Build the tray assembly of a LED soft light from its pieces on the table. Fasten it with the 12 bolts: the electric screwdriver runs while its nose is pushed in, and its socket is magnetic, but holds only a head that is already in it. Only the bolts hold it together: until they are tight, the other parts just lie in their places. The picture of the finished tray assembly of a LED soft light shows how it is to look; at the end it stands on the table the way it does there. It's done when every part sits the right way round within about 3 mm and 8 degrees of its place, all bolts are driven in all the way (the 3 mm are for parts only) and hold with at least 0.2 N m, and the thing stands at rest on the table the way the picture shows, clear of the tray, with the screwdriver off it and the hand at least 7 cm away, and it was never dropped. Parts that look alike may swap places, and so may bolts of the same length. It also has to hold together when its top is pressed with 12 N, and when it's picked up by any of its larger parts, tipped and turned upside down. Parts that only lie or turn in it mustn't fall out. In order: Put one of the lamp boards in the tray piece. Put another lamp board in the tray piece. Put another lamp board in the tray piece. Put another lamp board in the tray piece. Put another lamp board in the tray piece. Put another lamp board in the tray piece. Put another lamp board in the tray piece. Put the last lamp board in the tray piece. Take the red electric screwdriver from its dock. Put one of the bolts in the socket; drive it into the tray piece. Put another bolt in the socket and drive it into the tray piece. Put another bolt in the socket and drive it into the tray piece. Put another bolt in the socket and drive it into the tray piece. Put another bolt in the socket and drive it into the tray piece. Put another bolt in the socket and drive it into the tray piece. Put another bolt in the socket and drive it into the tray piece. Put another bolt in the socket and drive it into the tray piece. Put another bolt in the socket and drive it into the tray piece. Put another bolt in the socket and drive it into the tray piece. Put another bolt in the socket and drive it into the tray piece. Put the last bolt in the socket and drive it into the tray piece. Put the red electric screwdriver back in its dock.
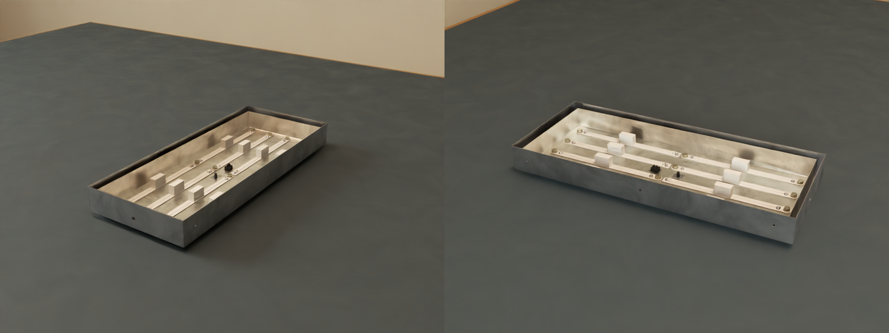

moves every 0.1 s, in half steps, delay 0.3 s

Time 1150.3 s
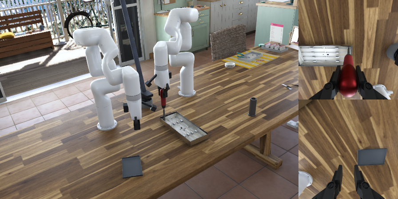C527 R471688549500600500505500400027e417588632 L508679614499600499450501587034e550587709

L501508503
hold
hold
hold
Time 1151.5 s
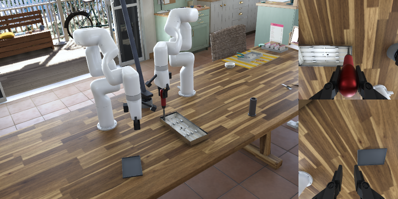C527 R471688549500600500505500400027e417588632 L508679614499600499450500587034e550587709

hold
hold
hold
hold
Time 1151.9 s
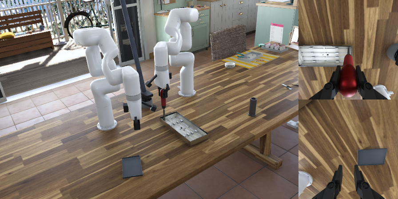C527 R471688549500600500505500400027e417588632 L508679614499600499450500587034e550587709

L501508503
hold
hold
hold
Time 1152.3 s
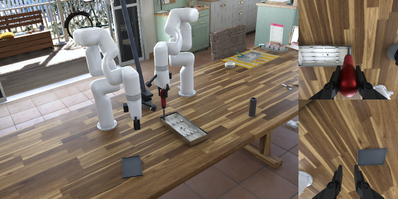C527 R471688549500600500505500400027e417588632 L508680614499600499450500587034e550587709

hold
hold
hold
hold
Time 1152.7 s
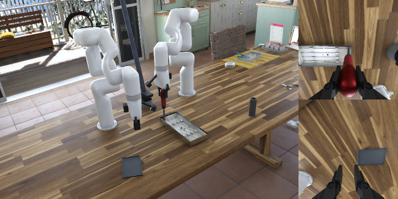C527 R471688549500600500505500400027e417588632 L508680614499600499450500587034e550587709

hold
L502508501
hold
hold
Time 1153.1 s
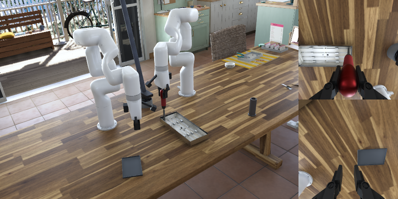C527 R471688549500600500505500400027e417588632 L508680614499600499450500587034e550587709

hold
hold
hold
hold
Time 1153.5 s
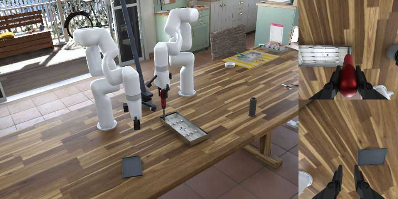C527 R471688549500600500505500400027e417588632 L508680614499600499450500587034e550587709

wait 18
L501506503
L501504503
L501500503
L505498496506500501500
L509498485511500504500
L516500473518500509500
L522502464525500513500
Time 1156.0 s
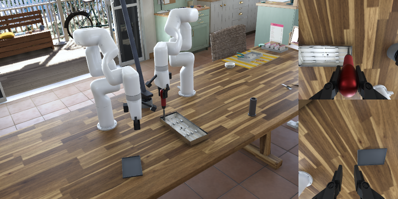C527 R471688549500600500505500400027e417588632 L508679614499600499451500587034e550587708

L526506457528500515500
L528510454530500516500
L527510455528500515500
L523510462524500514500
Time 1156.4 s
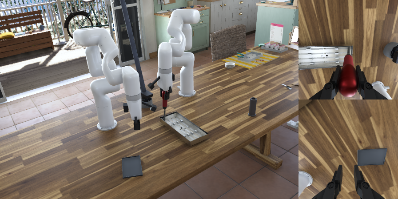C527 R471688549500600500505500400027e417588632 L512680608491599514451484586034e551588694

L515502474515500509500
L510494483507500504500
L507478485502500501500
L508464484
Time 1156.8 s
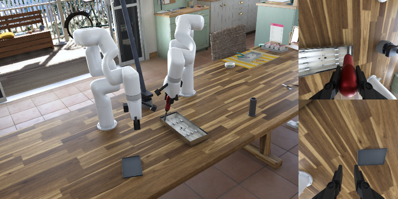C527 R471688549500600500505500400027e417588632 L517682600481593532454463581034e554593679

L510456483
L509460485
L505474491
hold
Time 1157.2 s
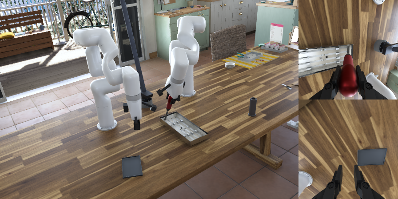C527 R471688549500600500505500400027e417588632 L519677596479592535455460580034e555595675

L500498500
hold
hold
hold
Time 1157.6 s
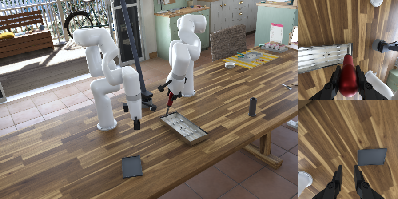C527 R471688549500600500505500400027e417588632 L520673594479591535455460580034e555595675

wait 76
L507496500501496498500
L515494502502492497500
L534490506501486494500
L549486511501478491500
L572478513501470487500
L584472516501462482500
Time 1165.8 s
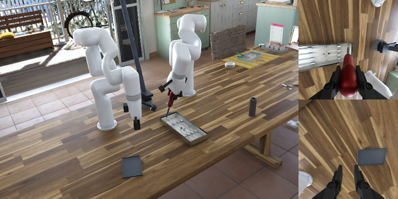C527 R471688549500600500505500400027e417588632 L522672595480592534451460577034e556594677

L593470516501458482500
L596468516501458482500
L599470518501456482500
L592470518500456484500
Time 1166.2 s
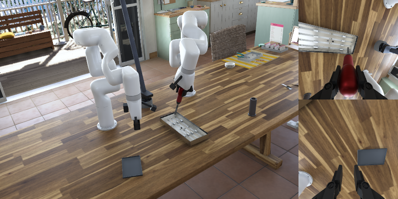C527 R471688549500600500505500400027e417588632 L539667598482594530429467562034e557591685

L594472519500454484500
L594472522500454484500
L595474520499456486500
L593474516498456485500
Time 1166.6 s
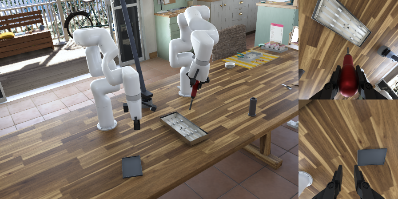C527 R471688549500600500505500400027e417588632 L559661602485596525409477534034e558589692

L596474516498454485500
L597474514498454487500
L599472518497454489500
L598472519496456488500
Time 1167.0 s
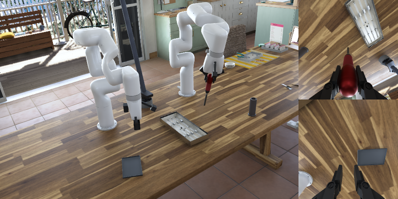C527 R471688549500600500505500400027e417588632 L580656606489598519401488501034e559588697

L598470519496454488500
L599474518497454489500
L596478518496454491500
L593480516495454490500
